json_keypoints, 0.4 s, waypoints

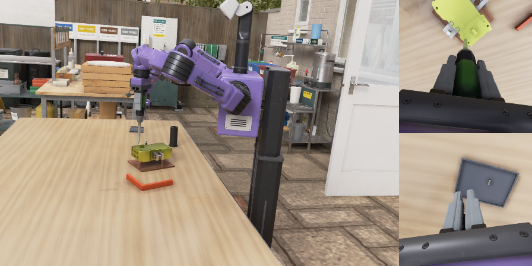R 566 -389 831, 10 8 -99, 57 -82 -1, 8. L 456 132 1012, 1 0 -100, 26 96 0, 32. Base. Camera 132 1656 1320, 4 -97 -25, -100 -6 7
{"right": {"points": [553.8, -399.4, 949.6, 558.3, -377.8, 830.8, 574.1, -400.9, 830.5]}, "left": {"points": [455.6, 132.4, 1131.9, 463.3, 157.6, 1012.0, 449.6, 107.3, 1011.9]}, "base": [0.0, 0.0, 0.000]}

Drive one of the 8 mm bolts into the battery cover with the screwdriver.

{"right": {"points": [581.4, -433.8, 916.9, 569.7, -423.6, 797.0, 583.9, -448.9, 797.0]}, "left": {"points": [455.6, 131.6, 1133.0, 462.5, 154.1, 1013.1, 450.4, 109.6, 1013.0]}}
